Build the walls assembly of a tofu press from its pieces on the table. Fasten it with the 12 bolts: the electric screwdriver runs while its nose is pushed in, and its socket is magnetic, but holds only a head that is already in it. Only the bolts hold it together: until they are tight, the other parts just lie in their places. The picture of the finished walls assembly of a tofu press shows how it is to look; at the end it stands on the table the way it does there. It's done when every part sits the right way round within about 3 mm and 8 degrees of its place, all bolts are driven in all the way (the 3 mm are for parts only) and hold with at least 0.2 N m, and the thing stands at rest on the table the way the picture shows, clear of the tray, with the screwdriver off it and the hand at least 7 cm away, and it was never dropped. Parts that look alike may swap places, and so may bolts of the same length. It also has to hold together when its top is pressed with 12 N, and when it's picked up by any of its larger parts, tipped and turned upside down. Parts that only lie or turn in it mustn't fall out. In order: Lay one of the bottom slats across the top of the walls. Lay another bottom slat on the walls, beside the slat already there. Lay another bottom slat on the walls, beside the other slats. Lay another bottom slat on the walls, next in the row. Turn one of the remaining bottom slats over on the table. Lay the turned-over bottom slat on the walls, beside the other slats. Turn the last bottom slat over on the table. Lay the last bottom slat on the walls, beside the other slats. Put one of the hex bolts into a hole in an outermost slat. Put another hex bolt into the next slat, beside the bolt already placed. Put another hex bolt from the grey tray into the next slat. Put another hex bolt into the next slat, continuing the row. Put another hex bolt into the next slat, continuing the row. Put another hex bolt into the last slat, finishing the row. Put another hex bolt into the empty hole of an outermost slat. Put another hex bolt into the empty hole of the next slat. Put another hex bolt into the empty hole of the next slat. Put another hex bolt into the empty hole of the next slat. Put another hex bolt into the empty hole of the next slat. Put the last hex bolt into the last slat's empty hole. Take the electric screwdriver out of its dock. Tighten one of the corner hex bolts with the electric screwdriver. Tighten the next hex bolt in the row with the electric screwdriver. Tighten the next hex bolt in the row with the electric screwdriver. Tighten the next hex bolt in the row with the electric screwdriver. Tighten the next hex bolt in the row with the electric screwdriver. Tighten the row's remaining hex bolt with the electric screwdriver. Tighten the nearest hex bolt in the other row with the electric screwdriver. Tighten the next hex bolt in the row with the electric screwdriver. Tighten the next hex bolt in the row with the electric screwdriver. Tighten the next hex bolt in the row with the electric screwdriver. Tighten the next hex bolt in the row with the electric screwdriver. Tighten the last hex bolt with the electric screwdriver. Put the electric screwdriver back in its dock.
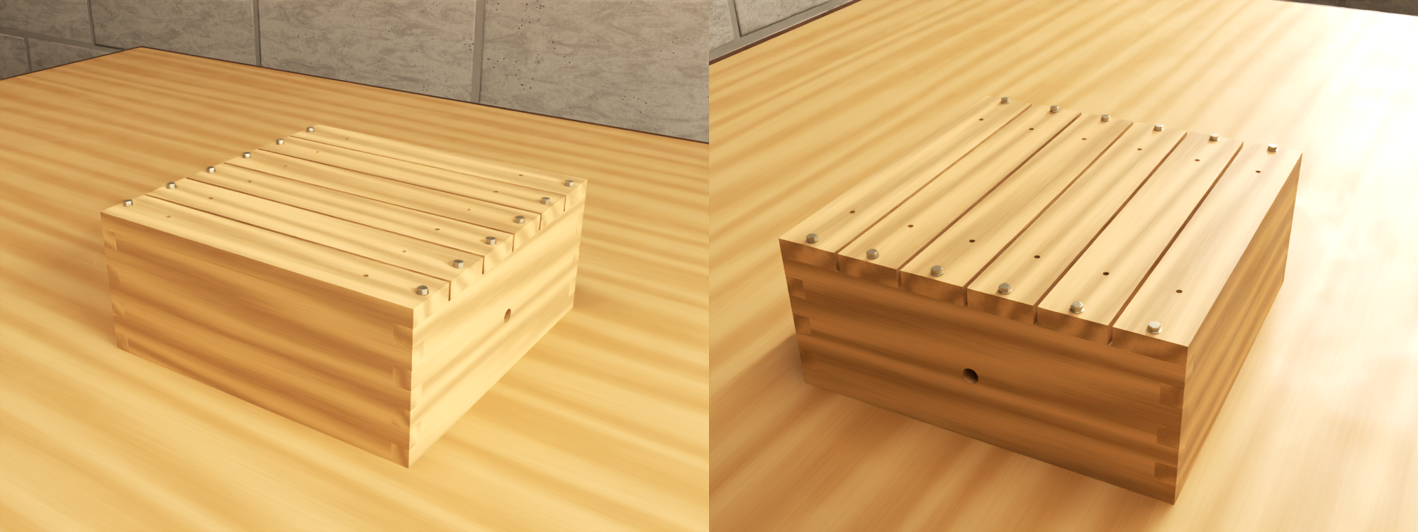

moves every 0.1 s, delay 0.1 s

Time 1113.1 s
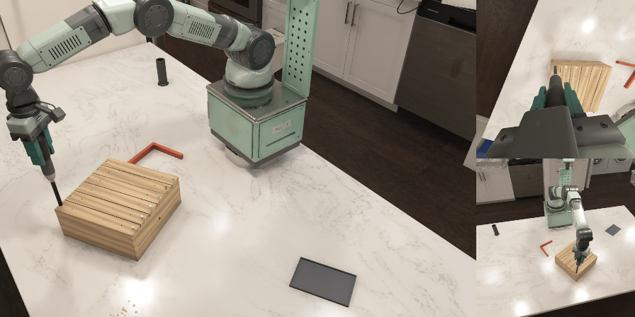C538 R382664456501600500517500598034e447589501

hold
hold
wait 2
R500505500
R500495500
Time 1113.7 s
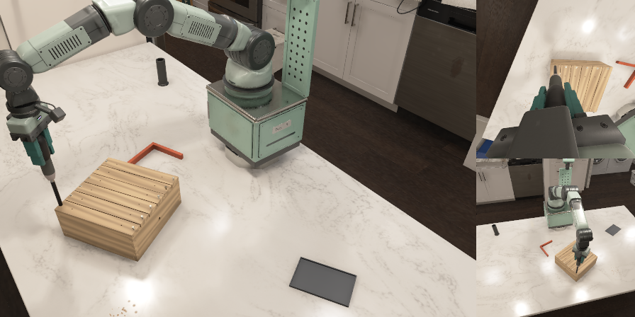C538 R382664456501600500517500598034e447589501

R501482501
R506482499
R511488495
R519496490
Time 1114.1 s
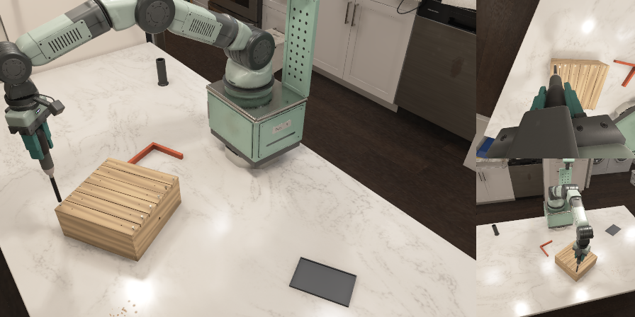C538 R383659456501600499517500598034e449587502

R527496486
R536495482
R540495480
R544496480
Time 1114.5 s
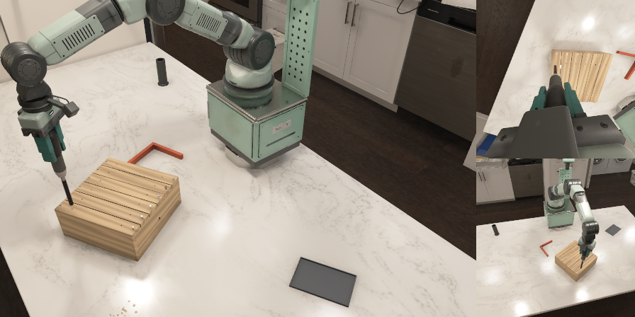C538 R396657449501600499517500598034e458579499

R546497480
R545498483
R547497484
R545498485
